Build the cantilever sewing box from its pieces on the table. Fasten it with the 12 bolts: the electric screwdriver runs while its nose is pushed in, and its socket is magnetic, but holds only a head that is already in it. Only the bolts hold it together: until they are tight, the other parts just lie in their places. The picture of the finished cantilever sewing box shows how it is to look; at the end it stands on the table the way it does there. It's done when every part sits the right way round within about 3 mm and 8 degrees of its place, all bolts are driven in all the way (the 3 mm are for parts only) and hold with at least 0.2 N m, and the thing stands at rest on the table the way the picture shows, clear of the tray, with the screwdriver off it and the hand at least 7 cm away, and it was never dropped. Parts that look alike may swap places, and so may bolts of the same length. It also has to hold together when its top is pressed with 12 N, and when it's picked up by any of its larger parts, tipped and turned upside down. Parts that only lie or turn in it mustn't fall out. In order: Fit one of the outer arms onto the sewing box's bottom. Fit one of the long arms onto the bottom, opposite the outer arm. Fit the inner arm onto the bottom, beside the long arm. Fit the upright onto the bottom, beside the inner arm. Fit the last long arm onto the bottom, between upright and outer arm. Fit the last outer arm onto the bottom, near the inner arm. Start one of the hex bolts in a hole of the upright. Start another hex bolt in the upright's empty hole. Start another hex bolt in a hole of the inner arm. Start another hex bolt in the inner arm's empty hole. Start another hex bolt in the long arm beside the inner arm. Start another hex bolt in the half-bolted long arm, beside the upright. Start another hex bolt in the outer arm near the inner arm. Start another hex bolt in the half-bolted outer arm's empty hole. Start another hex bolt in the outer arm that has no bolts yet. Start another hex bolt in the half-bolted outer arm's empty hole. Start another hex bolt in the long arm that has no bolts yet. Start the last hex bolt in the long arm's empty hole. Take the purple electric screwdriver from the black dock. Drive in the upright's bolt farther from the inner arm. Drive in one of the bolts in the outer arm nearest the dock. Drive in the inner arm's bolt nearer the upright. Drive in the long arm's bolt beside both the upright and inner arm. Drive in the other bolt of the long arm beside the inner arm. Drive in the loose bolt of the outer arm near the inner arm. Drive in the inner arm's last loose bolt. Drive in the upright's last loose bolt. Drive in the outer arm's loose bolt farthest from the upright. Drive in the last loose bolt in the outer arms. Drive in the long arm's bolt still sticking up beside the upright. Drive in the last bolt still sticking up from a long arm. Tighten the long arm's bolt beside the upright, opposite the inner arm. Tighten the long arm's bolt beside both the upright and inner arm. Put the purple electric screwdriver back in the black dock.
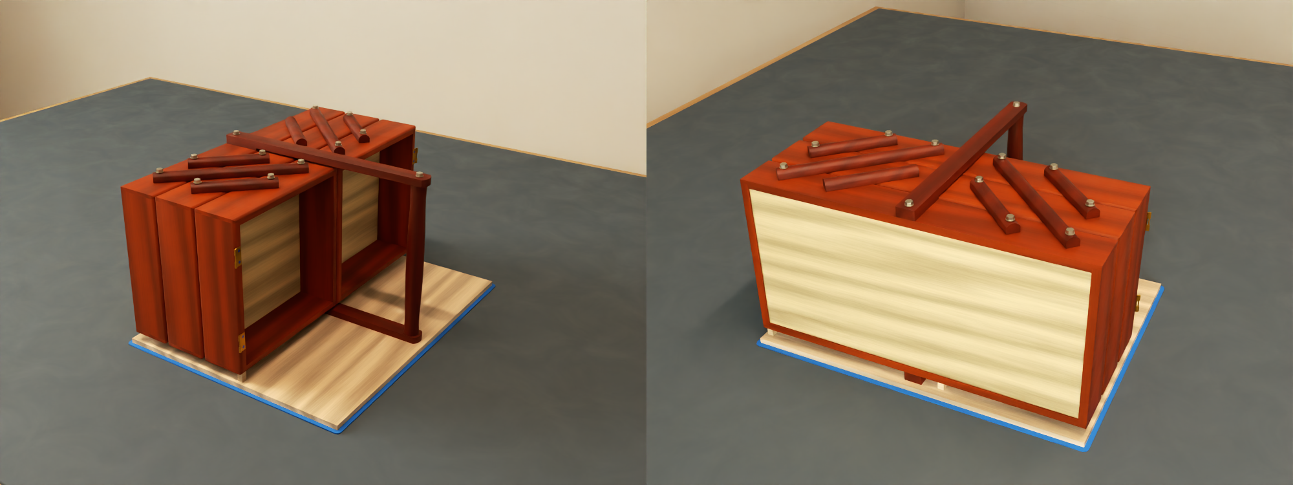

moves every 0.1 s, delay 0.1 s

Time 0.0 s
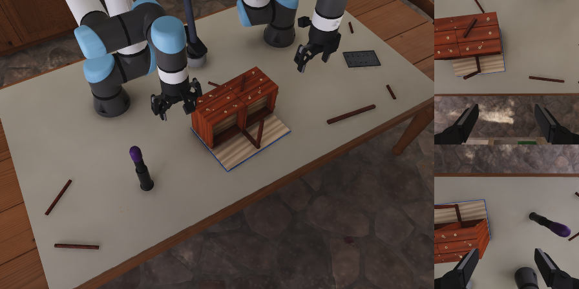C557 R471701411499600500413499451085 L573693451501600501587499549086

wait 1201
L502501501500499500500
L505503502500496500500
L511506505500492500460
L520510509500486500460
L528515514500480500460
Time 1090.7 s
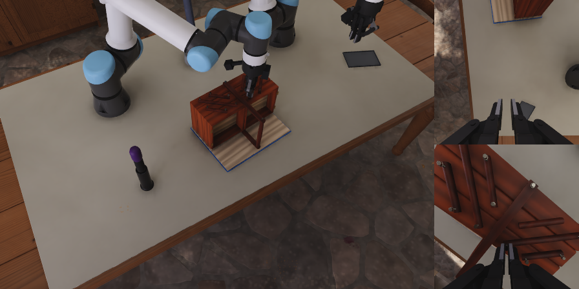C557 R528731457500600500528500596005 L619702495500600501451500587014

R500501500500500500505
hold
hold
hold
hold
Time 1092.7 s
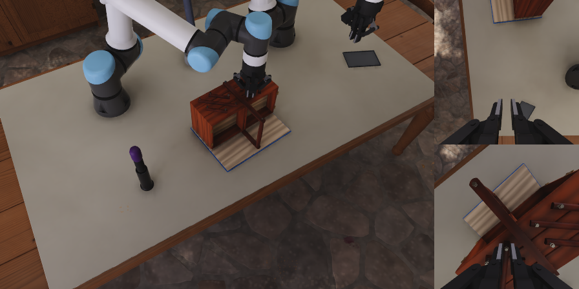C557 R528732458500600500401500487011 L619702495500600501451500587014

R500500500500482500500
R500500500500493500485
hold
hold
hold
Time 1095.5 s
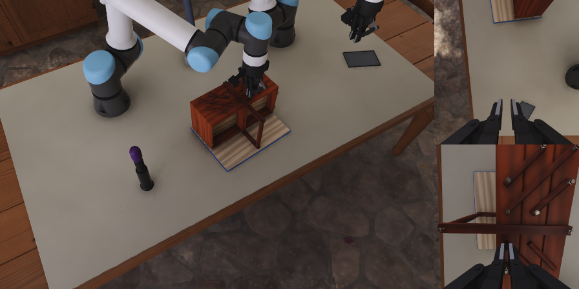C557 R528731457500600500454500589005 L619702495500600501451500587014

R500502500500548500500
R500502500500545500500
R500502500501536500500
R500502500501526500500
R500501500500514500500
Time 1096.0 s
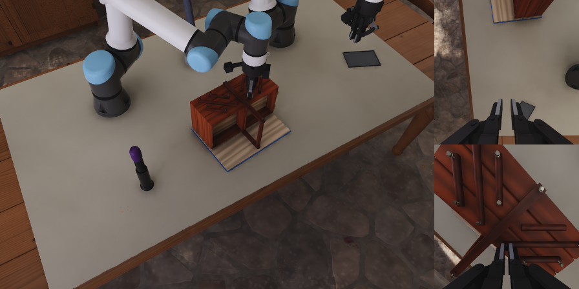C557 R528731457500600500527500596005 L619702495500600501451500587014

R500500500
R500499500
R500498500
hold
hold
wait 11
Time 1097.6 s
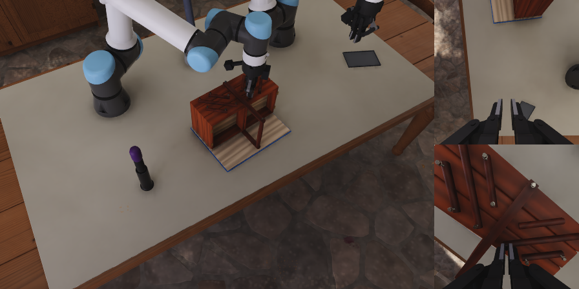C557 R528731457500600500528500596005 L619702495500600501451500587014

hold
hold
hold
hold
hold
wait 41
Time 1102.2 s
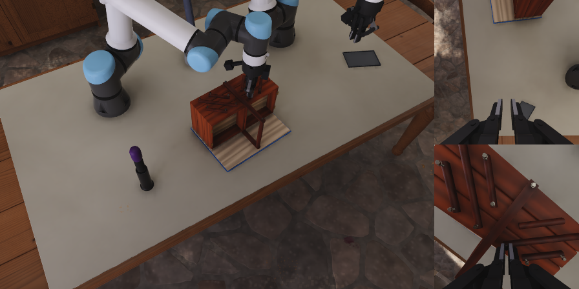C557 R528731457500600500528500596005 L619702495500600501451500587014

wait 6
R500498500500500500514
R500498500500500500507
hold
hold
R500500500
R500498500
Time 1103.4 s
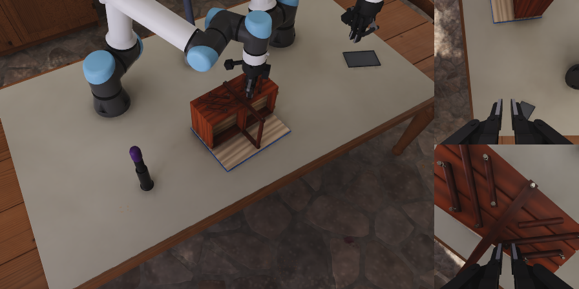C557 R529731457500600500528500596013 L619702495500600501451500587014

R499494499
R498490499500499500500
R494487496500495500540
R487485491500490500540
R479485484500484500540
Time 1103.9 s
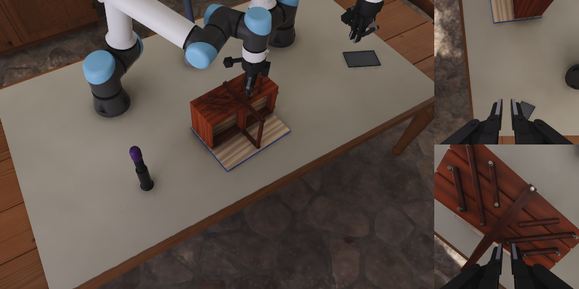C557 R527726456500600500523500597033 L619702495500600501451500587014

R471487479500478501500
R464490475500474501500
R461491472499471500500
R459492470499469500500
R459492469499469501500
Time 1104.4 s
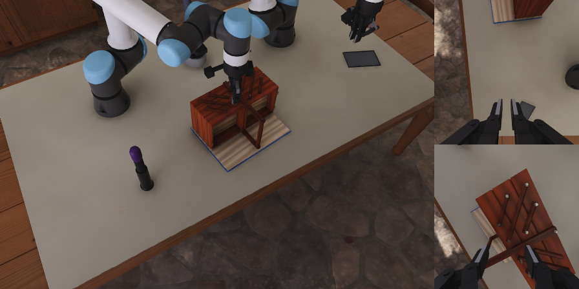C557 R506719442501600500471500596058 L619702495500600501451500587014

R459492469499469501500
R458491469499469501500
R458491469499469501500
R458491468499468501500
R458492469499469501500
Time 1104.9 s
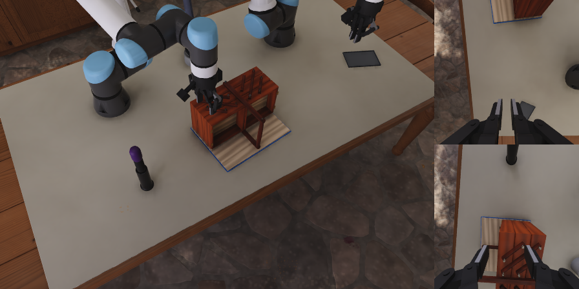C557 R486715427501600500427500568058 L619702495500600501451500587014

R457492469499469501500
R458492468499469501500
R459492469499469502500
R458492469499468502500
R458492469499468501500
